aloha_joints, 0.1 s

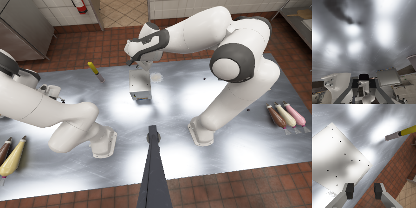R joints 32 7 13 126 35 32 58, 472 75 262, 0 46 -89, 66 67 34, 36. L joints -56 20 0 132 20 65 0, 326 657 91, -6 -62 -78, 94 -29 16, 18. Camera -102 -6 889, 39 -4 -92, -11 -99 0
[-0.971, 0.341, 0.004, 2.303, 0.344, 1.134, 0.001, 0.22, 0.558, 0.124, 0.219, 2.205, 0.610, 0.557, 1.017, 0.45]

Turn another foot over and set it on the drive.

[-0.971, 0.252, 0.052, 2.348, 0.346, 1.257, -0.188, 0.15, 0.539, 0.105, 0.298, 2.202, 0.997, 0.503, 0.760, 0.45]
